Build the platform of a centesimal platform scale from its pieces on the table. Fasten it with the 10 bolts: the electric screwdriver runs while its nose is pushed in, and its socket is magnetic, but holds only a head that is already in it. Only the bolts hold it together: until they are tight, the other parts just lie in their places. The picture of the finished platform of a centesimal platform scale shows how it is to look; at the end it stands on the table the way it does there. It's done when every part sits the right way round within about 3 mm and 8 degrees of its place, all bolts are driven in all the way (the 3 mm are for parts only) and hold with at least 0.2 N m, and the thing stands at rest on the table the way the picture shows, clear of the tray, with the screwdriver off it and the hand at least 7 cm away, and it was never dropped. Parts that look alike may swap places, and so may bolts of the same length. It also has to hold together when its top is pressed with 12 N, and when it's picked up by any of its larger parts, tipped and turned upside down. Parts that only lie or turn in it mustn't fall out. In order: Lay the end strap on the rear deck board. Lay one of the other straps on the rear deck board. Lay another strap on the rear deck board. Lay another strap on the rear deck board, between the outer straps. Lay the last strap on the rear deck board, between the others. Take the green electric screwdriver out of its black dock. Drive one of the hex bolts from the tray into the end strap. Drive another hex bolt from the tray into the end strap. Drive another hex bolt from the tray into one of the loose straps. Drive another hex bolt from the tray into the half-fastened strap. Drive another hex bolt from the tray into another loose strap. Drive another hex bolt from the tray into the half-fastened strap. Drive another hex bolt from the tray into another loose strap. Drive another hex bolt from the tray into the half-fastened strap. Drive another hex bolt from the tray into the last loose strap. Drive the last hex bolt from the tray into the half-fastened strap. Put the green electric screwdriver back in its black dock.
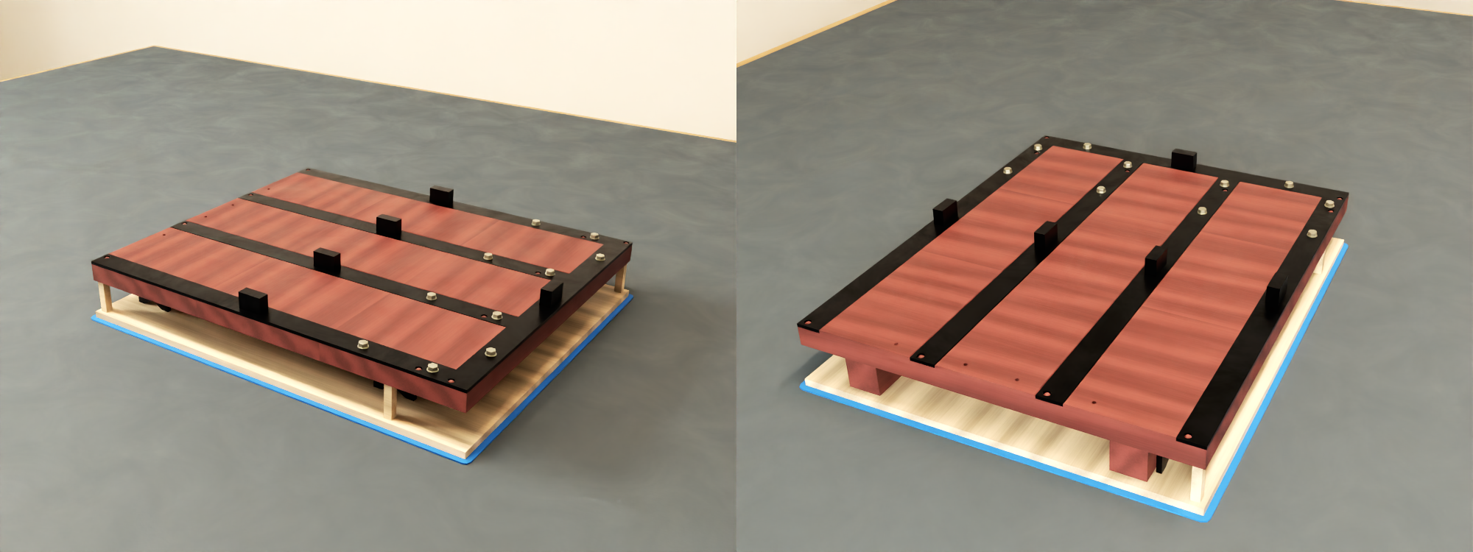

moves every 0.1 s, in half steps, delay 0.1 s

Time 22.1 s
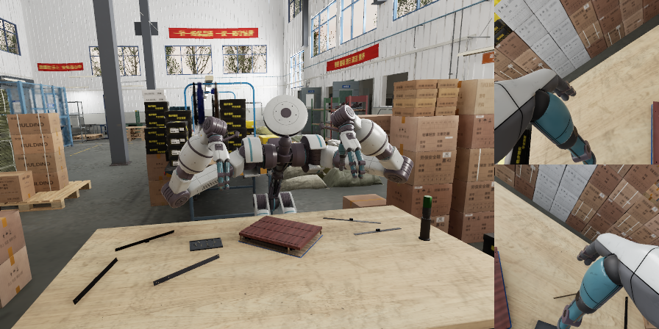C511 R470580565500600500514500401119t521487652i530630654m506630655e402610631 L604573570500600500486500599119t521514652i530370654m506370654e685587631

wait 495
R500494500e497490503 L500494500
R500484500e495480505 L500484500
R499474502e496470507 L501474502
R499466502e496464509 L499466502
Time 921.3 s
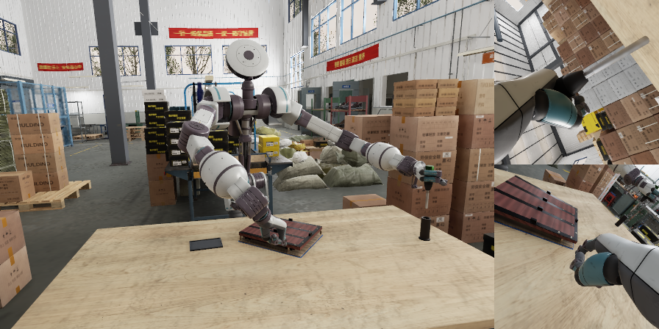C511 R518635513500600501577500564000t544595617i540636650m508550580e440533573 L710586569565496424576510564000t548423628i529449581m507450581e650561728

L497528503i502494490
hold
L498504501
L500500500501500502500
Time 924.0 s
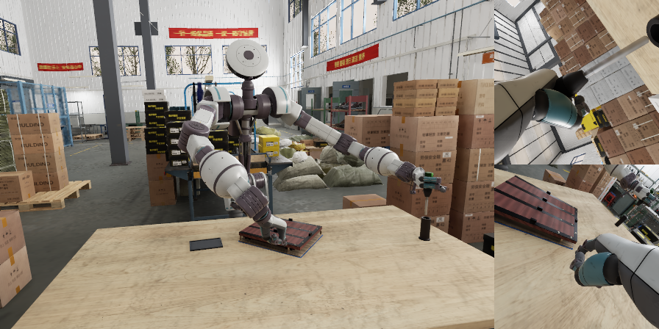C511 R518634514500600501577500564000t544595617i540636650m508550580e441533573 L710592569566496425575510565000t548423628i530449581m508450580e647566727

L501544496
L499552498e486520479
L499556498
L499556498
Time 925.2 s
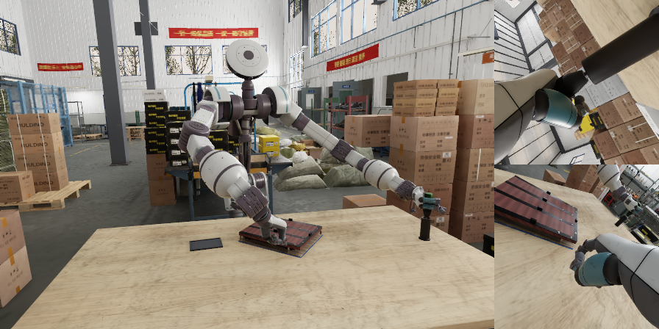C511 R518635514500600501577500564000t544595617i540636650m508550580e441533573 L711615568566496425575510565000t548423628i530449581m508450580e640575716

L500500500
L500504500
L500508500
L500508500i501493490
L498508501
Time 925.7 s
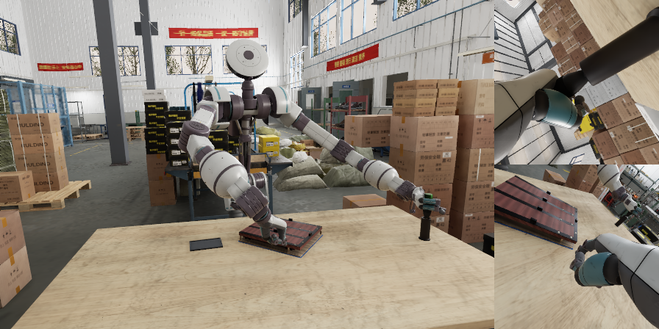C511 R518635514500600501577500564000t544595617i540636650m508550580e441533573 L711616568566496425575510566000t548423628i530449581m508450580e640575715

L498508501
L498508501m500495495
hold
L499502498
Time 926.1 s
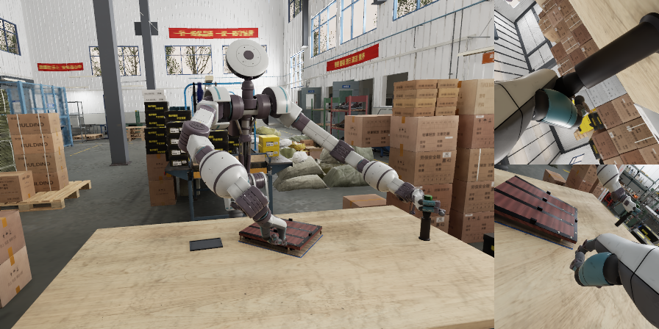C511 R518634514500600501577500564000t544595617i540636650m508550580e441533573 L711618568566496425575510565000t548423628i530449581m508450580e639576715

hold
hold
hold
L500500500498498501500t499497499i500501501m500500501
Lt498507507i500507520m500502506
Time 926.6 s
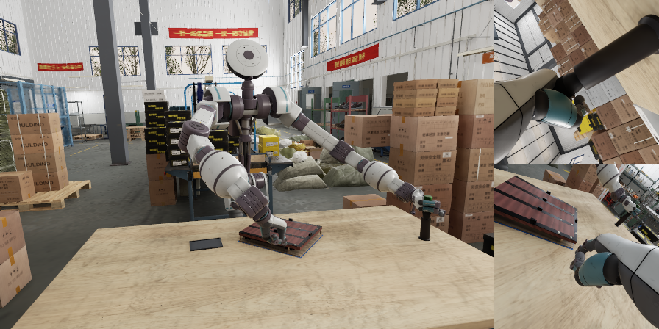C511 R518635514500600501577500564000t544595617i540636650m508550580e441533573 L711618568566497425575510565000t548423628i530449581m508450580e639576715

Lt496532523i501491555m500492541
L501498498t487566527i502450573m499460566
L502500499500500500500t476574516i502424556m498421563
Lt481551504i501432520
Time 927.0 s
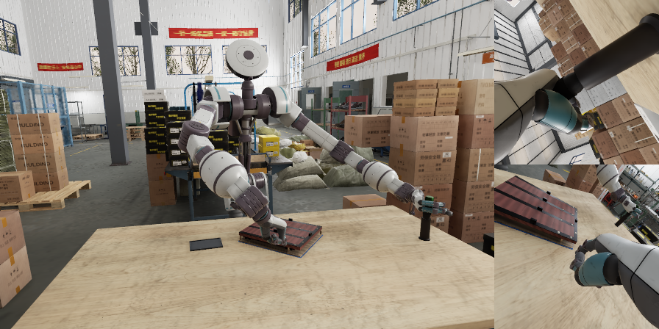C511 R518634514500600501577500564000t544595617i540636650m508550580e441533573 L710618568566496425575510566018t541468655i531427650m506433636e639576714

Lt486529496i498462498m500463508
Lt493514496m500484499
Li499493498
hold
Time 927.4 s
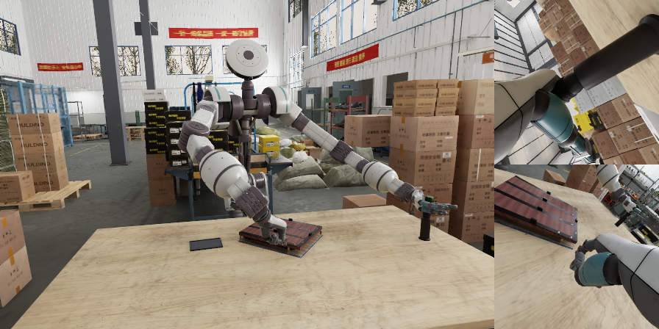C511 R518635514500600501577500564000t544595617i540636650m508550580e441533573 L711618568566496425575510566117t522511653i530372654m506375655e639576714

L495500505
L485500514
L474502527
L466500538e503508559
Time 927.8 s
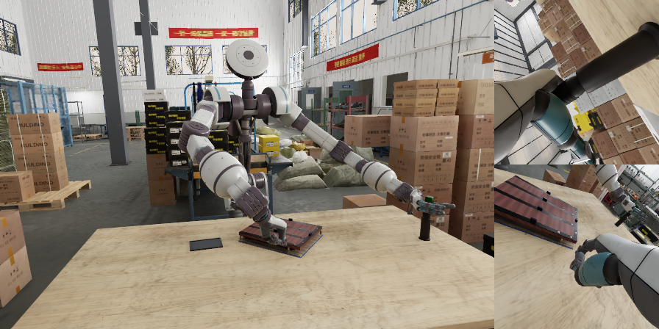C511 R518635513500600501577500564000t544595617i540636650m508550580e441533573 L709618570566496425575510566119t521514652i530370653m506370655e639577717

L466502542
R500498500 L465500540
L463500541
L463494541
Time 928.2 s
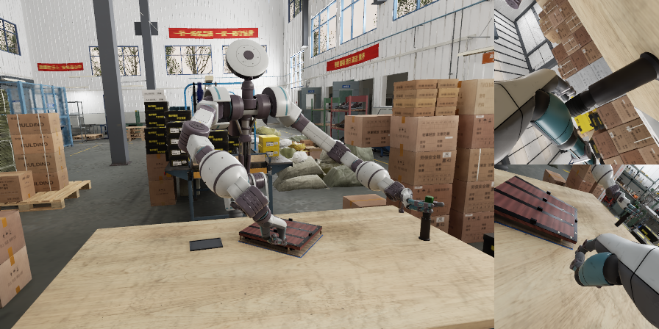C511 R518634514500600501577500564000t544595617i540636650m508550580e441533573 L701619579566497425575510566119t521514652i530370653m506370655e638579730

L462490543
L461482547
L457476548
L459468548
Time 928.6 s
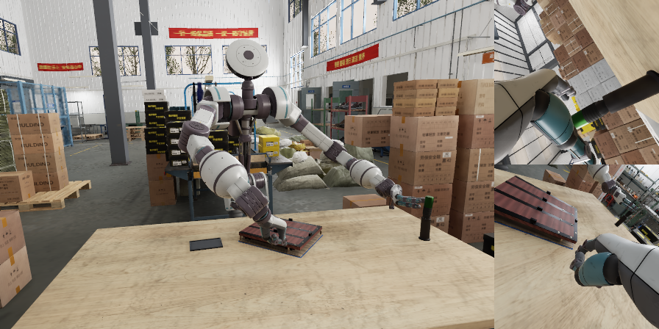C511 R518634513500600501577500564000t544595617i540636650m508550580e441533573 L694617587566497425575510566119t521514652i530370653m506370655e637580744

L465468540
L474474527
L488486516
L497494505
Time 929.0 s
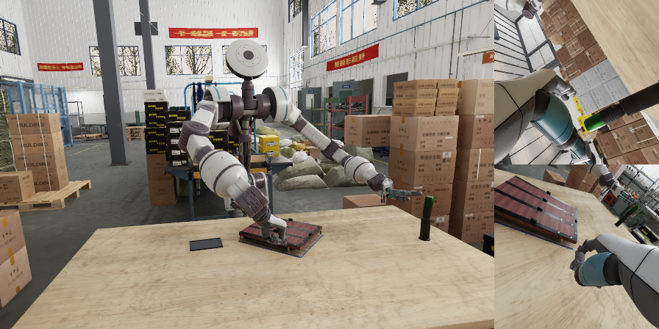C511 R518634514500600501577500564000t544595617i540636650m508550580e441533573 L686610596566497425575510566119t521514652i530370653m506370655e635580757

hold
L499500498
hold
hold
hold
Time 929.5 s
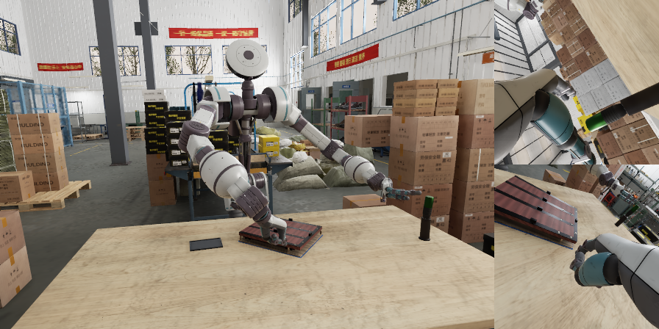C511 R518634514500600501577500564000t544595617i540636650m508550580e441533573 L686610596566496425575510566119t521514652i530370653m506370655e635580758

hold
R500492500 L500500500
R498480501
R498462499
R498448501
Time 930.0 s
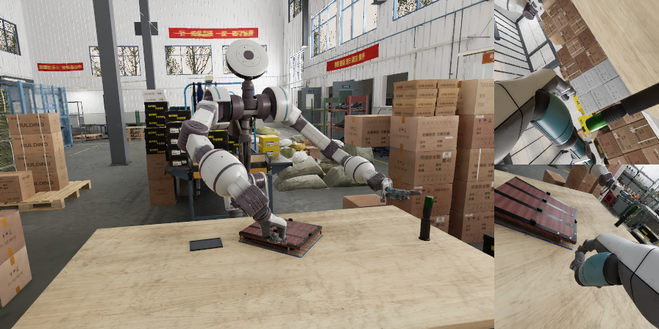C511 R518633513500600501577500564000t544595617i540636650m508550580e439532573 L686610596566496425575510566119t521514652i530370653m506370655e635580758

R500432500
R500420500
R502422501
R502434501
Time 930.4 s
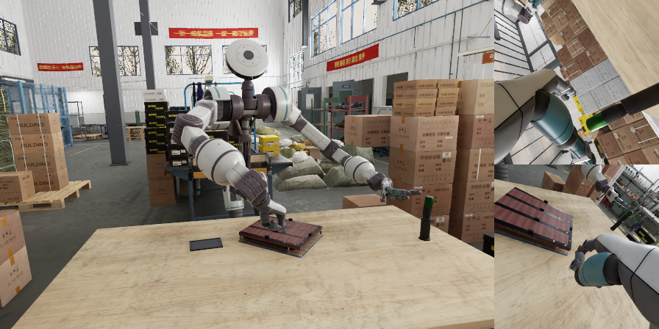C511 R518621513500600500577500564000t544595617i540636650m508550580e434524572 L686610596566496425575510566119t521514652i530370653m506370655e635579758

R502452499
R500468500
R500482500
R500492500
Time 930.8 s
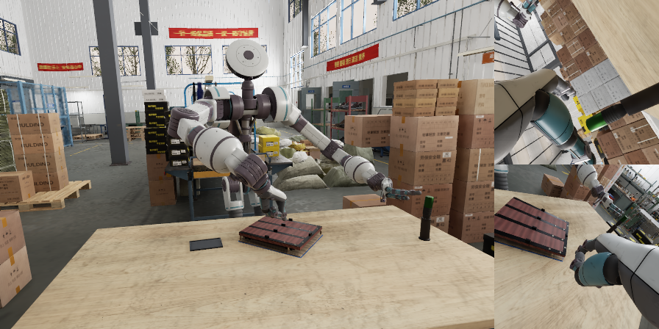C511 R518608514500600500577500564000t544595617i540636650m508550580e431518571 L686610596566496425575510566119t521514652i530370653m506370655e635580758

hold
hold
hold
hold
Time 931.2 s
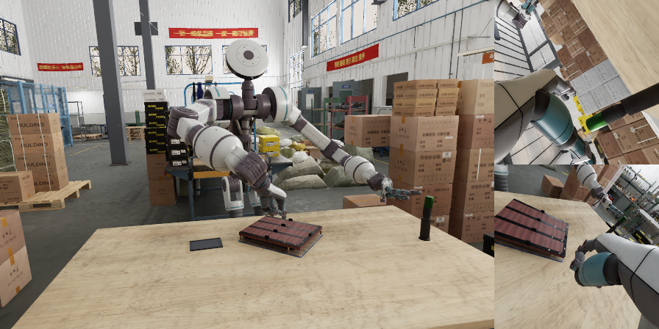C511 R518607514500600501577500564000t544595617i540636650m508550580e431517571 L686610596566496425575510566119t521514652i530370653m506370655e635580758

hold
hold
hold
hold
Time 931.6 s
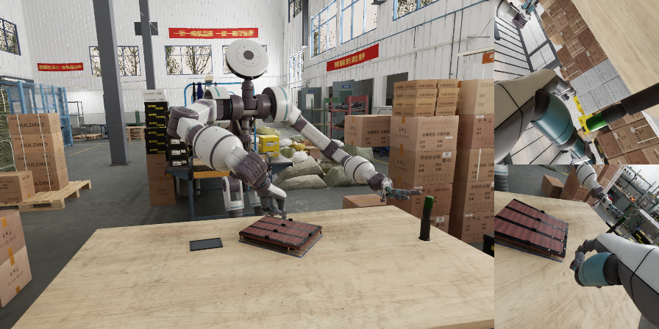C511 R518607514500600501577500564000t544595617i540636650m508550580e431517571 L686610596566496425575510566119t521514652i530370653m506370655e635580758

hold
hold
hold
hold
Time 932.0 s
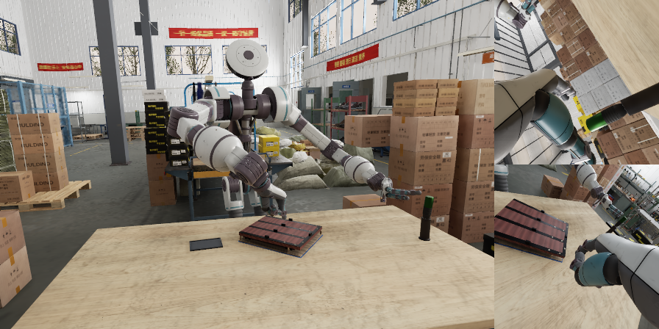C511 R518607514500600501577500564000t544595617i540636650m508550580e431517571 L686610596566496425575510566119t521514652i530370653m506370655e635579758

done
